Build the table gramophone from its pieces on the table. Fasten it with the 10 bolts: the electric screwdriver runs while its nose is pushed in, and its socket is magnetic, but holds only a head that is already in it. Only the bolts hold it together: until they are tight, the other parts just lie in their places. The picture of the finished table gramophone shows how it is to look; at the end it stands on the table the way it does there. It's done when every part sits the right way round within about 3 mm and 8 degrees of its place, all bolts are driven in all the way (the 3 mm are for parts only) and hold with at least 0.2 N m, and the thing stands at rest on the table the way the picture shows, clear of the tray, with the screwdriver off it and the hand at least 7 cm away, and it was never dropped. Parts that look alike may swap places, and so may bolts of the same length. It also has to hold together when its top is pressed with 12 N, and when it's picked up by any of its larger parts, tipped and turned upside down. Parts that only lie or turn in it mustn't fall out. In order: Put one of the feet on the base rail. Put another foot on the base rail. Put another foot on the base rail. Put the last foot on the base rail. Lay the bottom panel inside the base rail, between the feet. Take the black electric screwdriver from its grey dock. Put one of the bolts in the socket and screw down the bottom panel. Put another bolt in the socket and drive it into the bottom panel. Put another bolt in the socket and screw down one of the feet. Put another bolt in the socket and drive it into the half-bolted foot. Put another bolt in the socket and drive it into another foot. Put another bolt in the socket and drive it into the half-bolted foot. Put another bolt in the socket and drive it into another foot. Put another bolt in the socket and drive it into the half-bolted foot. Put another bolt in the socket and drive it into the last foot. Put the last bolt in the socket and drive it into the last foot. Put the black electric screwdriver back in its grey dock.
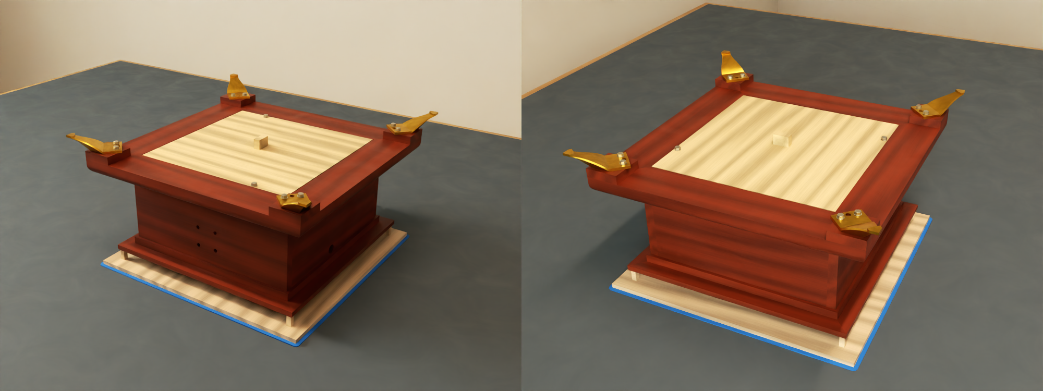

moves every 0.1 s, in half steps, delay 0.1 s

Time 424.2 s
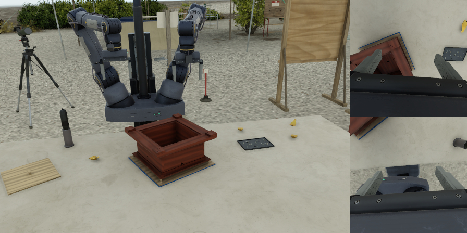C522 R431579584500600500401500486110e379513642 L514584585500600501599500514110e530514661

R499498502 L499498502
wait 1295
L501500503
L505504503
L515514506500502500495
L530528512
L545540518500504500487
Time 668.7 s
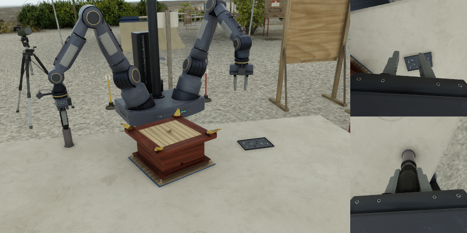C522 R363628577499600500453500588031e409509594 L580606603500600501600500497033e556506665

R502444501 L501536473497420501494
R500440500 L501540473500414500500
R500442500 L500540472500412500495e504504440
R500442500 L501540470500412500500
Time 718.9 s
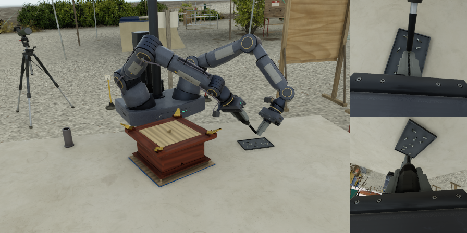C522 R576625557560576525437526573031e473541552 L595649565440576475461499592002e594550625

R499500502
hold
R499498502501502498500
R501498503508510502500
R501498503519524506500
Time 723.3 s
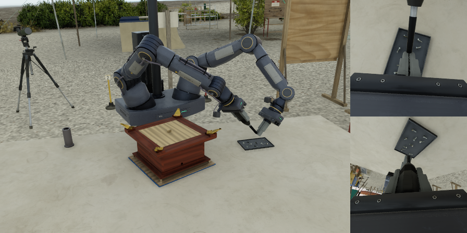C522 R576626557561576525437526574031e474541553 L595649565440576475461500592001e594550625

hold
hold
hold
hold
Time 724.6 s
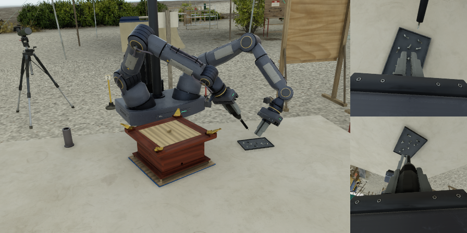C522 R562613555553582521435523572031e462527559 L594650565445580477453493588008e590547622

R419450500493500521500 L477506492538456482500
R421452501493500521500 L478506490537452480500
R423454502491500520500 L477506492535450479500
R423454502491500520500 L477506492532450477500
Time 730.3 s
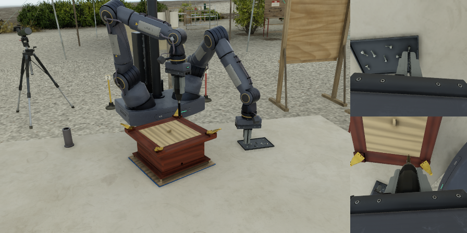C522 R502590555500600500428500570031e434506585 L581657560499600502400499497004e547538595

hold
R499498502 L499500502
R499502502 L499504502500502500500
R500510504 L499508502500504500500
R500516504 L500512500500504500500
R500516504 L500512500
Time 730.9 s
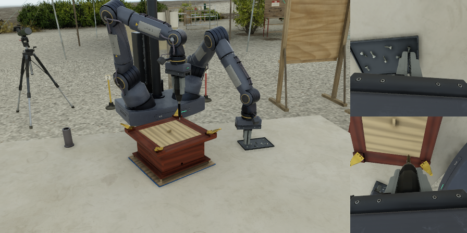C522 R502592556500600500428500570031e435506585 L581658560499600502400499498004e547539594

R499510502 L498510499500502500500
R499504502 L498506499
R499502502 L499504497
L499504497
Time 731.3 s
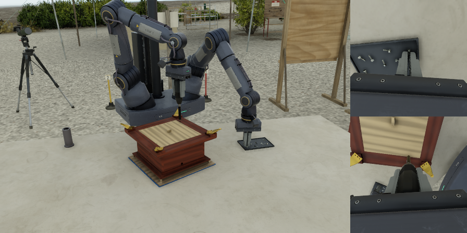C522 R502594556500600500428500570031e436506584 L581660559499600502400499500004e547540594

R497500501
R497500501 L500500500498500499497
R499500502
R499500502 L500500500500500500500
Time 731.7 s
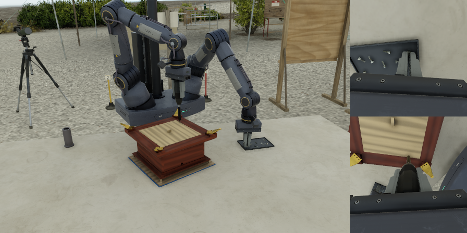C522 R502595556500600500428500570031e436506584 L581661559500600501400500499004e548541593

hold
hold
R500498500
hold
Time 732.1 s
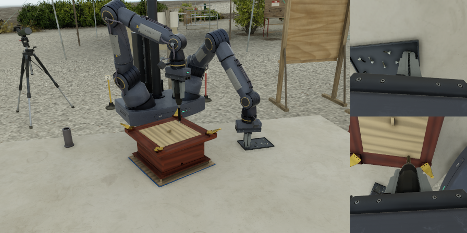C522 R502595556500600500428500570031e436506584 L581661559500600502400500499002e547541593

R502498501
R501498503
R500498504
R497498505
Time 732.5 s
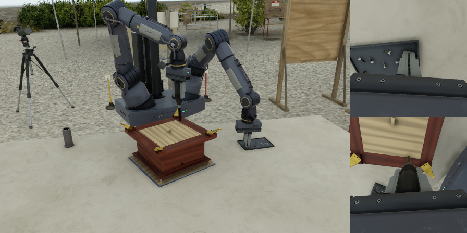C522 R502595556500600500428500570031e436506584 L581661559500600502400500499002e547541593

R496500502
hold
R499500502
R499502502
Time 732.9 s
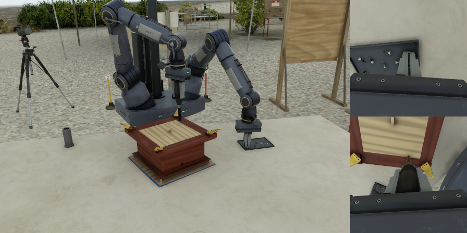C522 R502595556501600500428501570031e436506584 L581661559500600502400500499002e548541593

R499504502
hold
hold
hold
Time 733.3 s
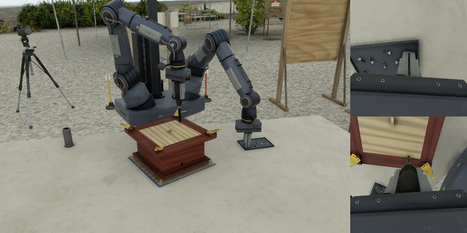C522 R502596556501600500428501570031e436507584 L581661559499600502400500499002e547541593

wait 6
R499498502
L499496502
R499500502 L501492503499502502500
R499504502 L504484505497510505500
R501508503 L508480507495518509500
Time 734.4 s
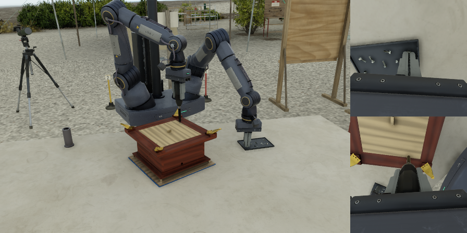C522 R502597556501600500428501570031e436507584 L582659559498600501400498503002e549540595

R501510503 L512480507491530516500
R499512502 L514482508485540522500
R499510502 L518482508481548526500
R499508502 L519482511478550527500
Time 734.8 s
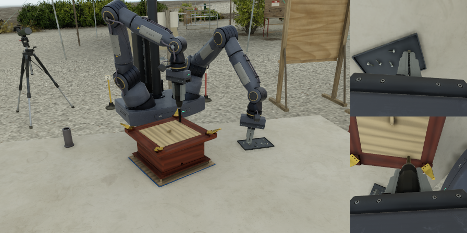C522 R502598556500600500428500570031e437507583 L585655560483598494406486531002e563537603

L521484512475552525500
L521486512471552523500
L521486512468550523500
R499508502 L521486512467548522500
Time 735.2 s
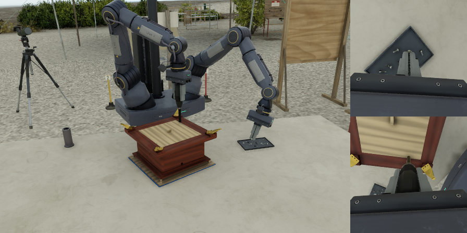C522 R502598556500600500428500570031e437507583 L589652562462591485427481566002e580541614

L521486512464546519500
L518486513462544518500
L515488511469536515500
L511490509475526511500
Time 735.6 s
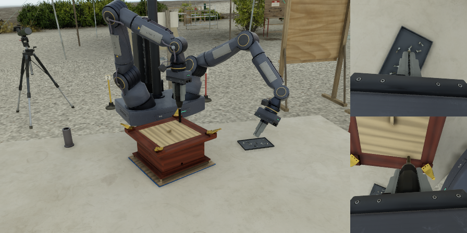C522 R503598556500600500428500570031e437507583 L594650564445580477453493588002e591548623

L506494506483518506500
L502496504491508504500
L499498502497502501500
hold
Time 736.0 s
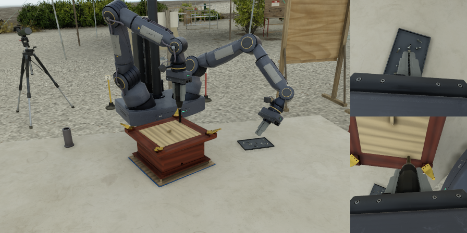C522 R503598556500600500428500570031e437507583 L595649565440576475461500592002e594551625

hold
L497498501500500500500
hold
hold
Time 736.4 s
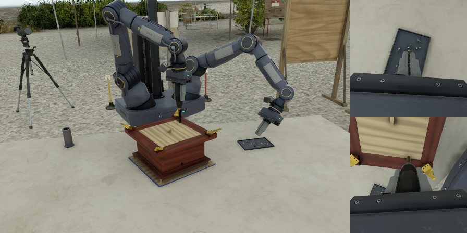C522 R502598556500600500428500570031e437507583 L595649565440576475461500592002e594551625

R497506501
hold
hold
hold
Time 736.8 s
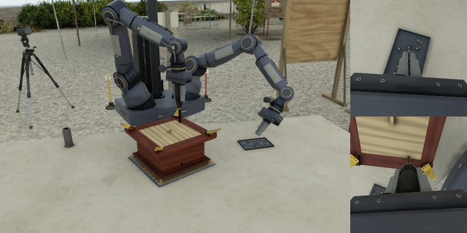C522 R502598556500600500428500570031e437507583 L595649565440576475461500592002e594551625

hold
hold
R497508501
hold
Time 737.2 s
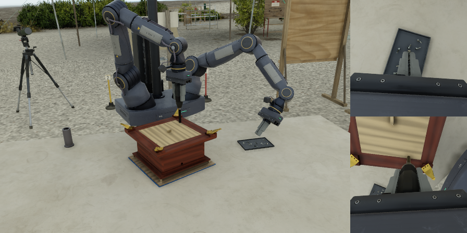C522 R502599556500600500428500570031e437507583 L595649565440576475461500592002e594551625

hold
R499508502
hold
hold
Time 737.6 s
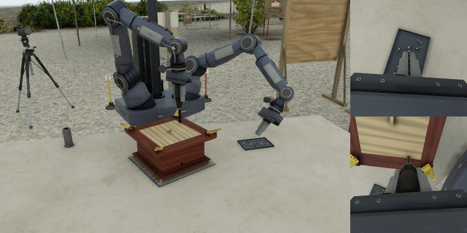C522 R502599556500600500428500570031e438507583 L595649565440576475461500592002e594551625

R497508501
hold
hold
hold
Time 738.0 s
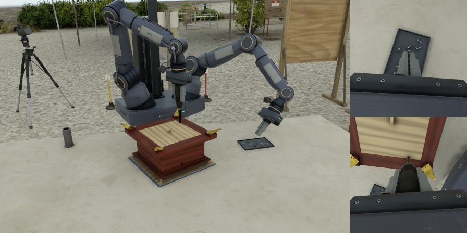C522 R502599556500600500428500570031e437507583 L595649565440576475461500592002e594551625

R497508501
hold
hold
hold
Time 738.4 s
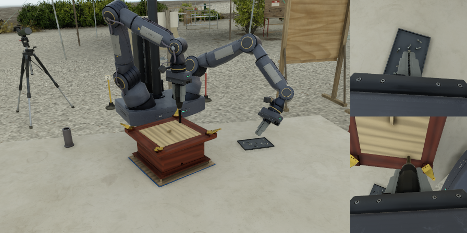C522 R502599556500600500428500570031e437507583 L595649565440576475461500592002e594551625

hold
hold
hold
R496508502
